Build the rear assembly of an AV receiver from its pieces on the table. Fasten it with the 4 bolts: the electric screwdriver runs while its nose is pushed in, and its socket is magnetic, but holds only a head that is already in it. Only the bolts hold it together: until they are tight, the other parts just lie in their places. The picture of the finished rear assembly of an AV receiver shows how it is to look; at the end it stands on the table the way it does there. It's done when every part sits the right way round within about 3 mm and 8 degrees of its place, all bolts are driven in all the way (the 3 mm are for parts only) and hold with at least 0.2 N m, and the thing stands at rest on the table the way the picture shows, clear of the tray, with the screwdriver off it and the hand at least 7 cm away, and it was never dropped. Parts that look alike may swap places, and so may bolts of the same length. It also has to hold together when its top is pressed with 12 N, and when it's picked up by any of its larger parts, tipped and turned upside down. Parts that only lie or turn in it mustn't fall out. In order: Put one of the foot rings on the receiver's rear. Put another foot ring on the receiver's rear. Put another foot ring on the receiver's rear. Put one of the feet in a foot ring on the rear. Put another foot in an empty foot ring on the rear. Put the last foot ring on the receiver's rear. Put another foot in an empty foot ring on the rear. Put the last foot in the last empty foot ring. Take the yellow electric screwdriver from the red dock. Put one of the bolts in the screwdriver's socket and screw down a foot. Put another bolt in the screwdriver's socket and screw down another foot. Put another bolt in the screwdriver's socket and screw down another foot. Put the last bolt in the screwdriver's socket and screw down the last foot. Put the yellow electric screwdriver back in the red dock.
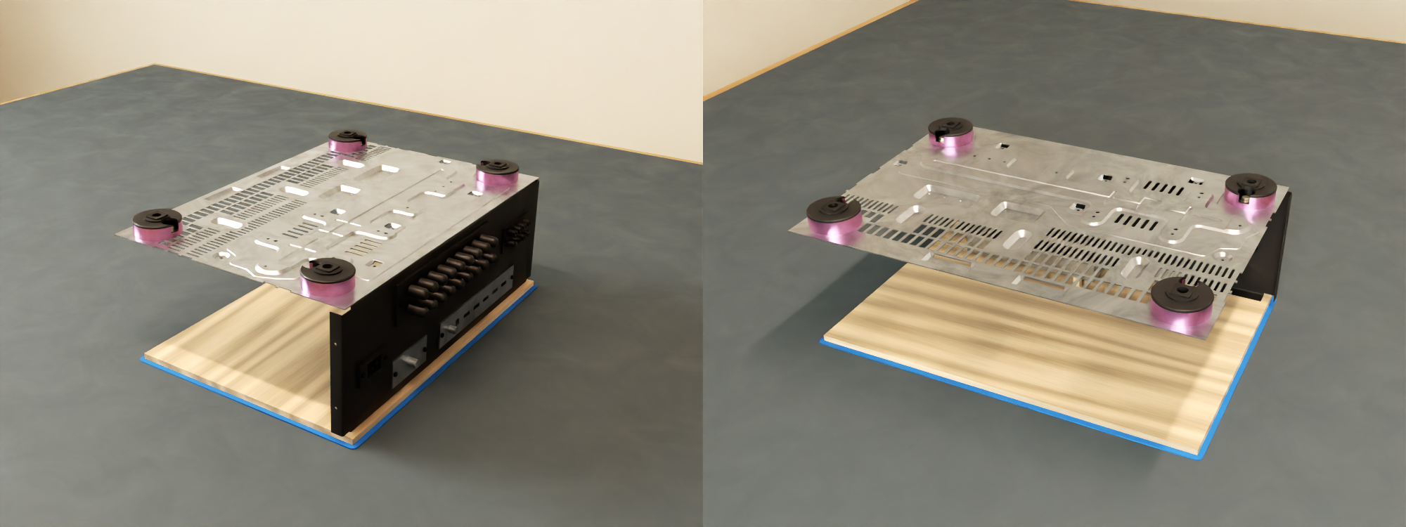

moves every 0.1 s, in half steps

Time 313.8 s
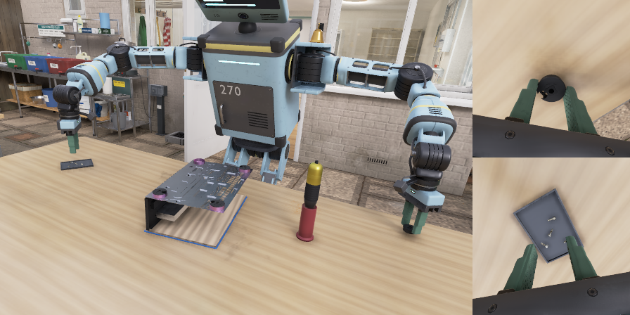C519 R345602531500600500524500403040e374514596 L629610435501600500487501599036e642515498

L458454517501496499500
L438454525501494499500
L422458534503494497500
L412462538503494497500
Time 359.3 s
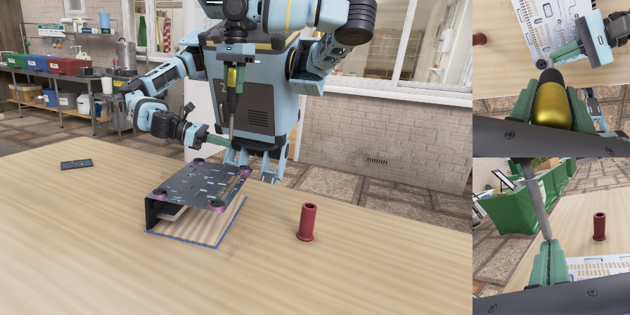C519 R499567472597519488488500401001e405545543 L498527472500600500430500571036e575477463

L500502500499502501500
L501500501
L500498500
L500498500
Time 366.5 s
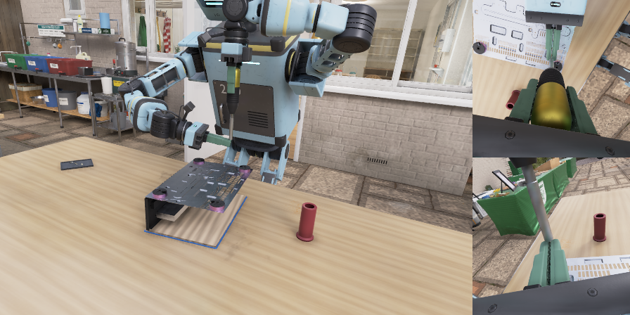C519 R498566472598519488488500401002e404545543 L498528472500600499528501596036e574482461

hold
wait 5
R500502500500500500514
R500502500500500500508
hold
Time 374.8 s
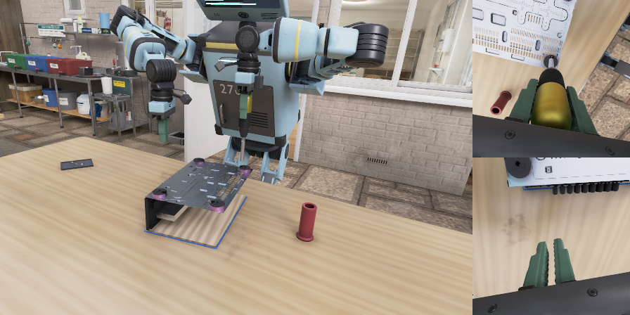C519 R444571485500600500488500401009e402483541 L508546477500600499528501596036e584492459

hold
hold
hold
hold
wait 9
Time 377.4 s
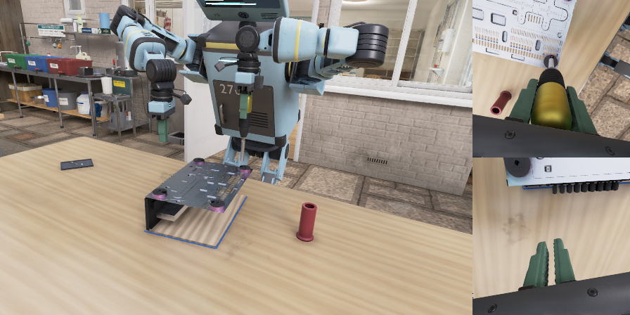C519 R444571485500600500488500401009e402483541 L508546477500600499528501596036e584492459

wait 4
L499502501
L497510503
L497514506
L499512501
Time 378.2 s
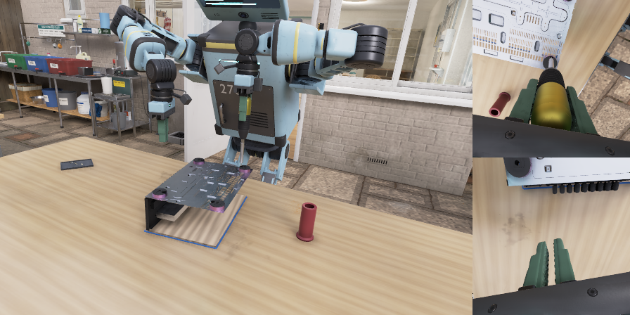C519 R444571485500600500488500401009e402483541 L508549477500600499528501596036e583493459

L500506500
L500504500
hold
hold
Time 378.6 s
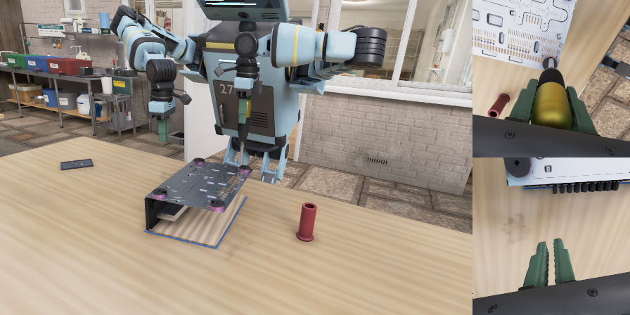C519 R444571485500600500488500401009e402483541 L508550477500600499528501596036e583494459

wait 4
L500500500
L500504500
hold
L500500500
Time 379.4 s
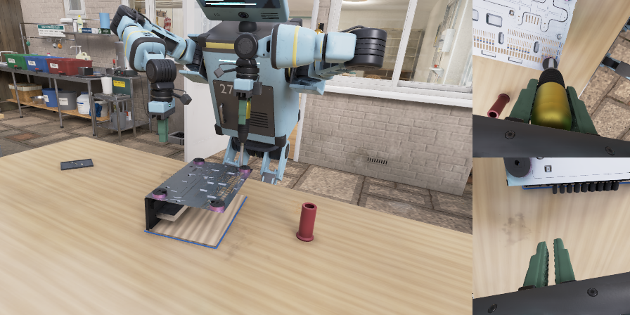C519 R444571485500600500488500401009e402483541 L508551477500600499528501596036e583494459

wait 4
L500498500
L500500500
L501502501
L501504501
hold
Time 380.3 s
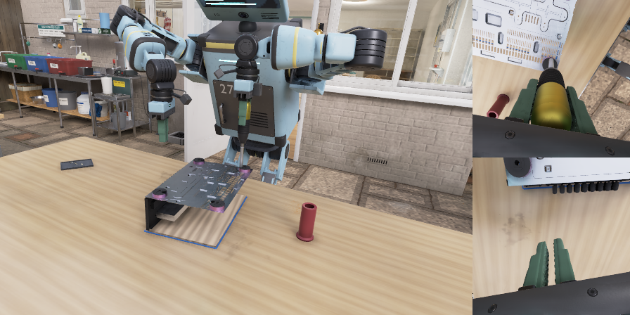C519 R444571485500600500488500401009e402483541 L508552477500600499528501596036e583494459

L500502500
hold
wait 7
L499500499
L497500497
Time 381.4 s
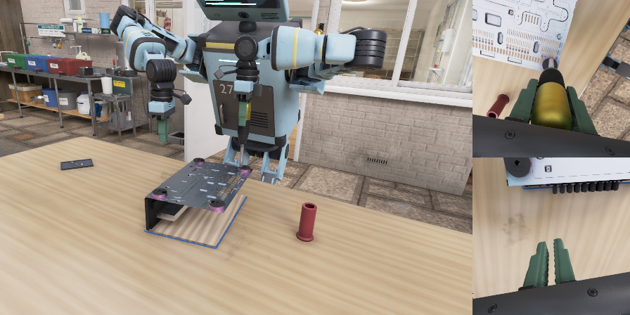C519 R444571485500600500488500401009e402483541 L508552477500600499528501596036e583495459

hold
L500498500
L501498501
hold
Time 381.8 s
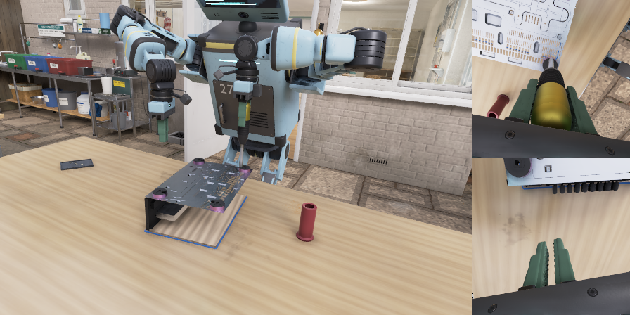C519 R444571485500600500488500401009e402483541 L508552477500600499528501596036e583495459

L501498501
hold
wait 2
L500500500
L500504500
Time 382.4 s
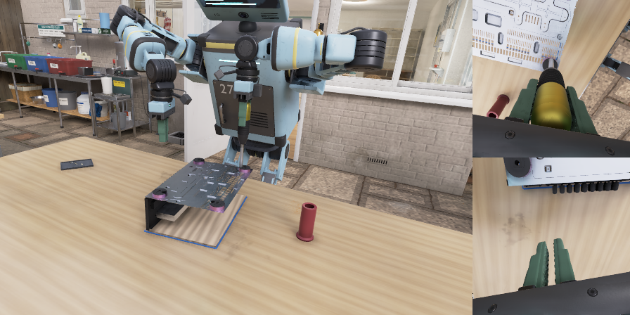C519 R444571485500600500488500401009e402483541 L508552477500600499528501596036e583495459

L500510500
L500512500
hold
L500508500
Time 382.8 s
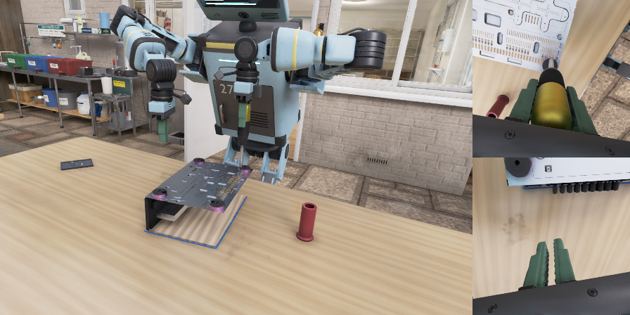C519 R444571485500600500488500401009e402483541 L508553477500600499528501596036e583495458

L500510500
hold
hold
L500510500
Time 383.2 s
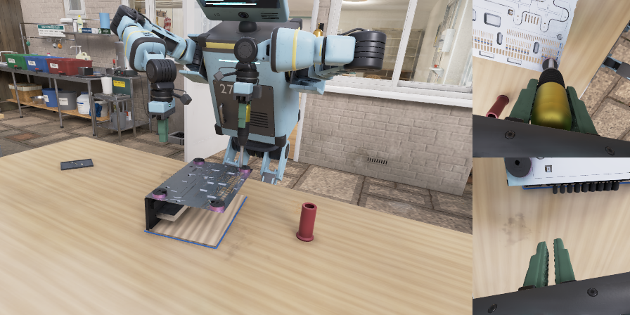C519 R444571485500600500488500401009e402483541 L508553477500600499528501596036e583495458

hold
hold
hold
L503510500
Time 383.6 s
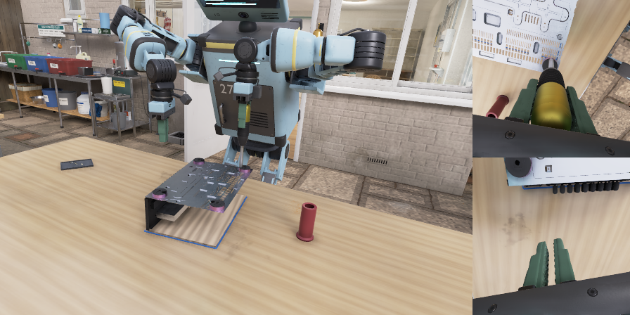C519 R444571485500600500488500401009e402483541 L508554477500600499528501596036e583495458

hold
L500510500
L500510500
L500512500
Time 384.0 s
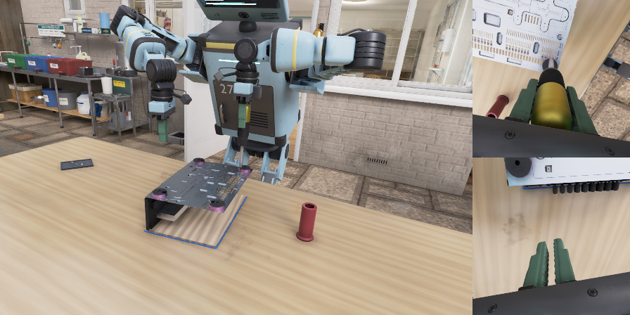C519 R444571485500600500488500401009e402483541 L508554477500600499528501596036e583496458

hold
hold
hold
hold
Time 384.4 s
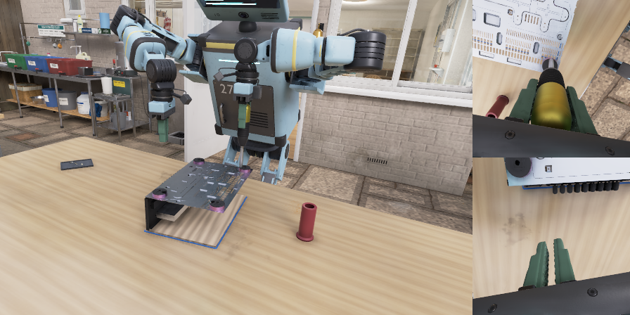C519 R444571485500600500488500401009e402483541 L508554477500600499528501596036e583496458

hold
hold
hold
hold
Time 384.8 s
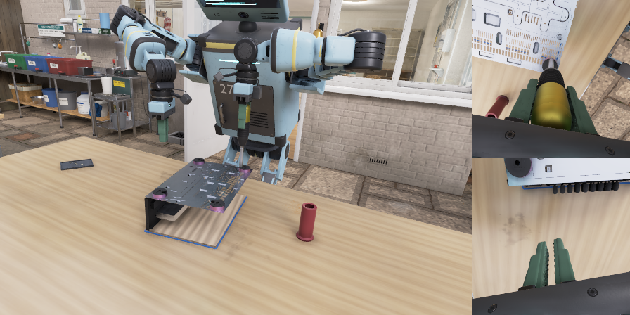C519 R444571485500600500488500401009e402483541 L508554477500600499528501596036e583496458

hold
hold
hold
L500510500
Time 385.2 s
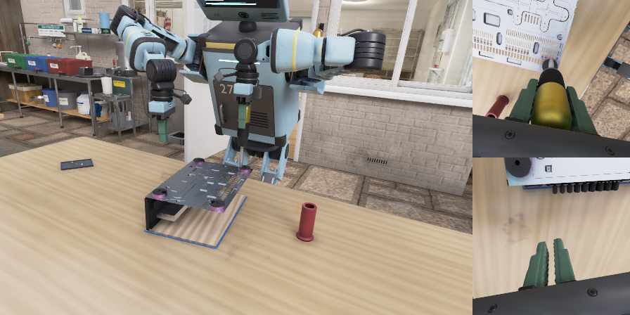C519 R444571485500600500488500401009e402483541 L508554477500600499528501596036e583496458

L500512500
hold
hold
hold
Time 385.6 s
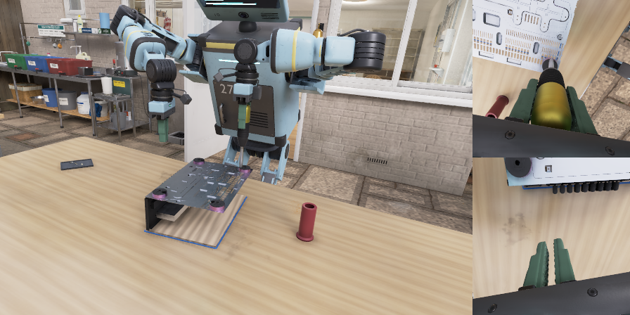C519 R444571485500600500488500401009e402483541 L508554477500600499528501596036e583496458

hold
hold
hold
hold
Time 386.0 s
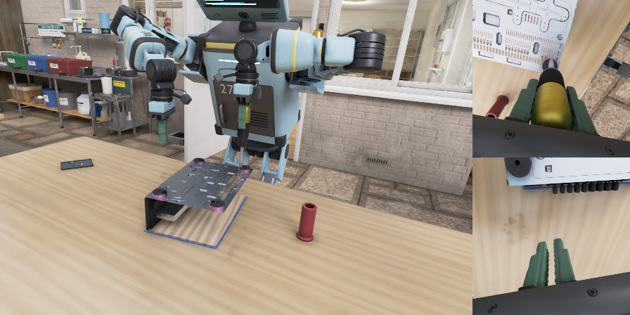C519 R444571485500600500488500401009e402483541 L508554477500600499528501596036e583496458

hold
hold
hold
L503510500
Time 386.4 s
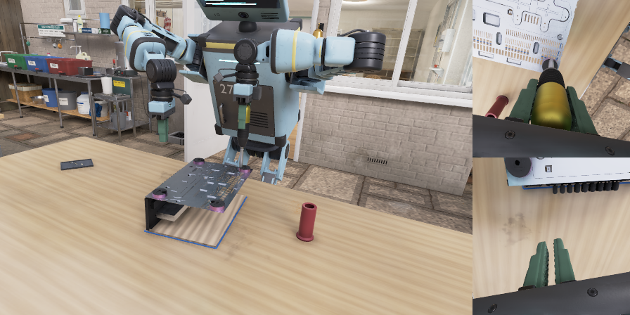C519 R444571485500600500488500401009e402483541 L508554477500600499527501596036e583496458

L503512500
hold
L500510500
hold
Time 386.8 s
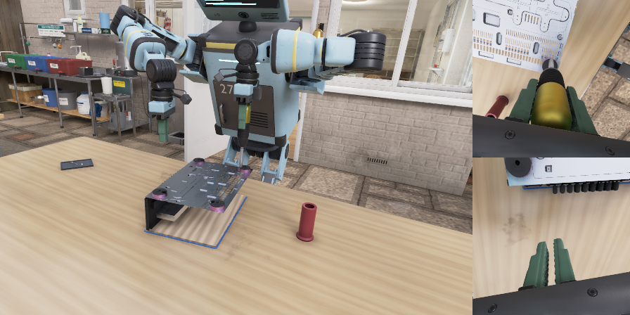C519 R444571485500600500488500401009e402483541 L508554477500600499528501596036e583496458

hold
hold
hold
hold
L500508500
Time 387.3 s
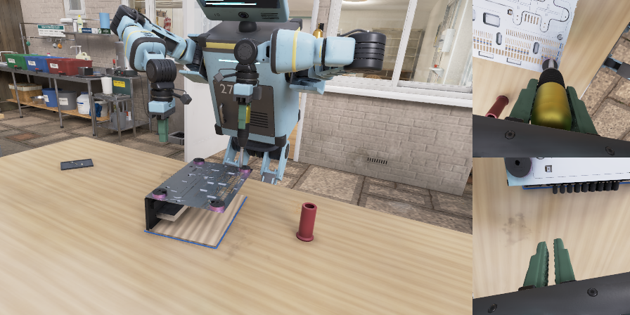C519 R444571485500600500488500401009e402483541 L508554477500600499528501596036e583496458

L501498501
L503486500
L503480500
L500468500
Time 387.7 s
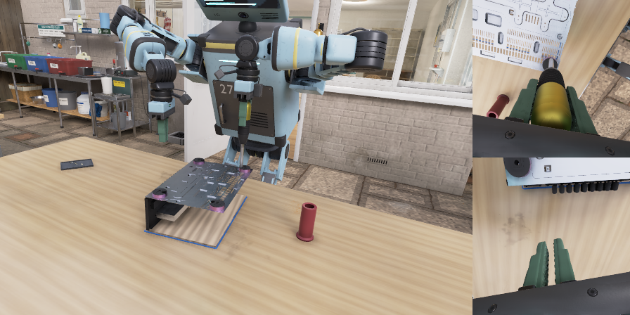C519 R444571485500600500488500401009e402483541 L508551477499600499528501596036e583495459

L499458501
L500458500
L500464500
L500474500
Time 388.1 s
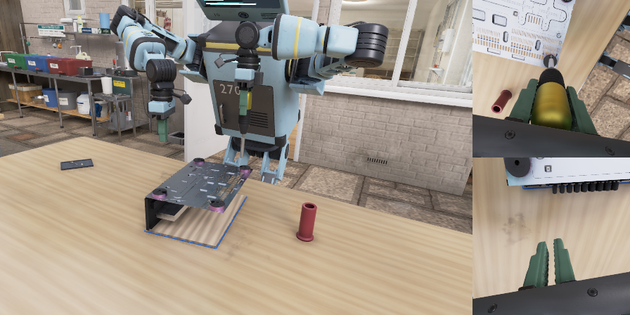C519 R444571485500600500488500401009e402483541 L508543477500600499528501596036e583492459

L500488500
hold
hold
L500498500
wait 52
B503497500
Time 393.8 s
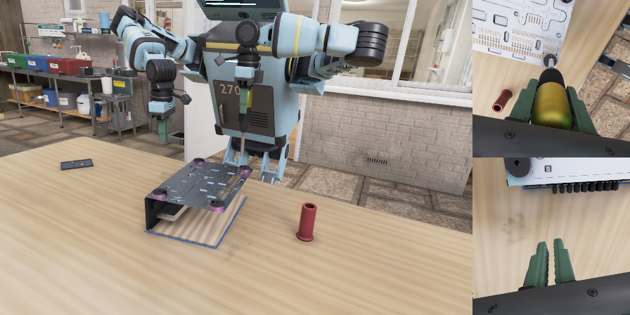C519 R444571485500600500488500401009e402483541 L508542477500600499528501596036e583491459

B512490500
B522482500
B528477500
R492504497500500500500 B529476500
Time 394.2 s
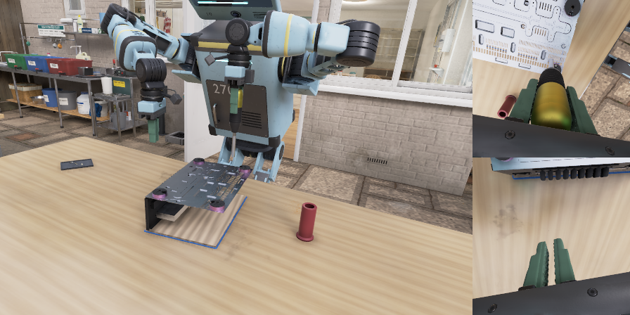C519 R435571481500600500488500401009e393483537 L499542473500600499528501596036e574491455

B524480500
R506498503 B515488500
L508496503499500501500
hold
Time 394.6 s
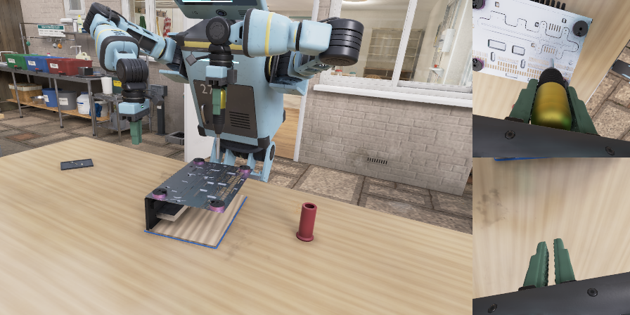C519 R425572477500600500488500401009e384483533 L489543469500600499528501596036e565491452

hold
hold
hold
L497498500
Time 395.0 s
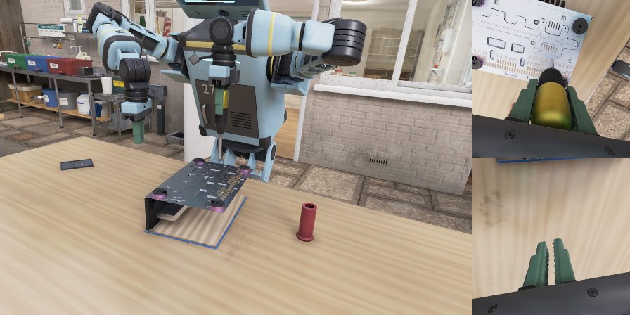C519 R426572477500600500488500401009e385482533 L490542469500600499528501596036e566491452

hold
hold
hold
hold
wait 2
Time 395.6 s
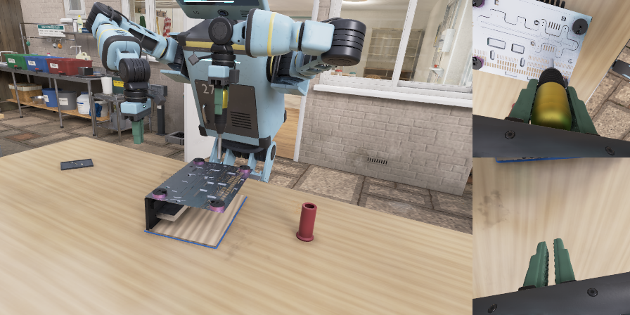C519 R426572477500600500488500401009e385482533 L490542469500600499528501596036e566491452

hold
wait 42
R491504508500504500500
R478510518500508500500
R461516528500514500500
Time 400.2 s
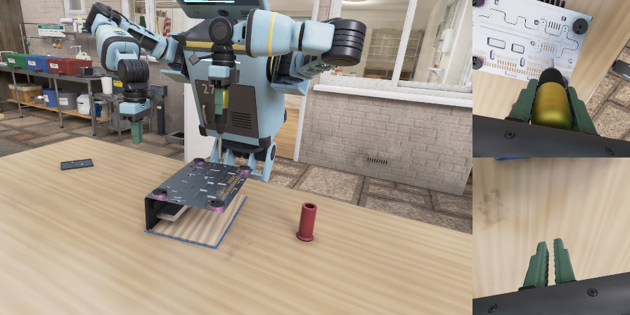C519 R424573479500600500485500401009e383483534 L490542469500600499528501596036e566491452

R449520539500518500500
R433524548500522500500e443524556
R423526555500526500500e431546572
R417530561500528500500e432552582
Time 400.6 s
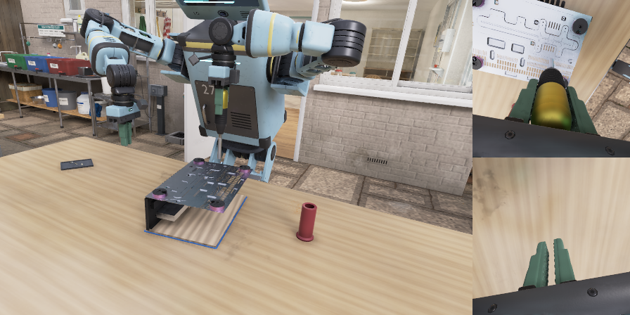C519 R410578489500600500469500405009e372488546 L490543469500600499528501596036e566492452

R414530561500530500500e440550588
R414530561500530500500e451544589
R417538563503530500500e457550589
R417530561500530500500
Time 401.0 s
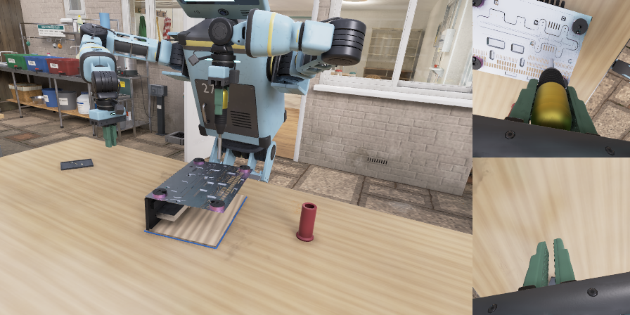C519 R392585503500600500448500415009e360499566 L490543469500600499528501596036e566491452

R417528561499530501500e474538592
R417528561499528501500
R418534562501530501500
R417534558500530500500
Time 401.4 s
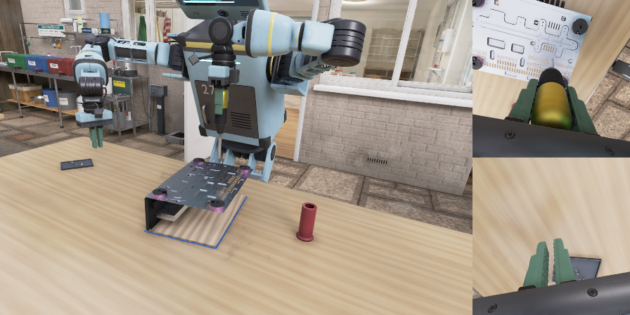C519 R374591516500600499430499428009e356506585 L490542469500600499528501596036e566491452

R419540559500530500500
R423544558500528500500
R426546555500528500500
R437548547501526501500
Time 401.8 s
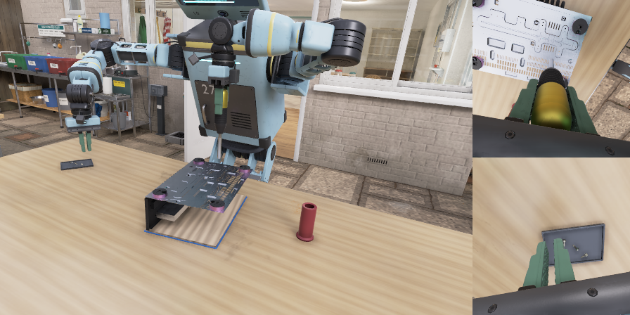C519 R357601529500600499416500445009e357511598 L490542469500600499528501596036e566491452

R453548535501520501500
R471542522500514500500
R484534509500510500500
R494520503
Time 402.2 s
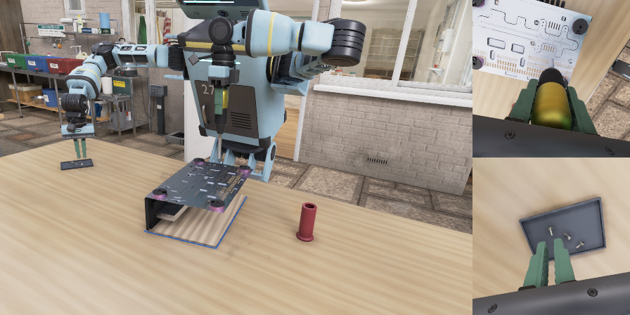C519 R350610534500600500410500456009e357513599 L490542469500600499528501596036e566491452

R500508500499502501500
hold
R500500500
hold
hold
